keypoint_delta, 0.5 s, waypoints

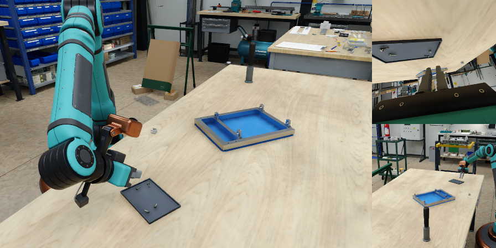R -136 454 624, 43 59 69, -85 -1 53, 12. Base. Camera 518, 0 44 90, 100 0 0

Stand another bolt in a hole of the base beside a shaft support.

R501546501500498500500498500
